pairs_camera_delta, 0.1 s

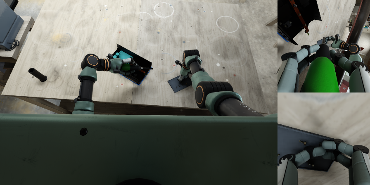R 307 -103 928, 14 37 92, 67 -72 19, 0, tips 0 -5 127, 12 5 128, -12 3 129. L -30 -140 743, 79 -5 61, 48 -56 -67, 20, tips 0 19 145, 12 -17 146, -12 -19 146. Base. Camera 830, 0 -36 -93

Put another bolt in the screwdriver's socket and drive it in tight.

R: position x=-1 y=+2 z=+1 rotation rx=-0.2 ry=+0.0 rz=-0.1 thumb thumb_x=+0 thumb_y=+1 thumb_z=+0 index index_x=+0 index_y=+0 index_z=+1 middle middle_x=+0 middle_y=+0 middle_z=+1 | L: position x=+0 y=+0 z=-1 grip=-15 thumb thumb_x=+0 thumb_y=-31 thumb_z=-16 index index_x=+0 index_y=+26 index_z=-12 middle middle_x=+0 middle_y=+27 middle_z=-13 | base forward=+0 left=+0 turn_left=+0.0
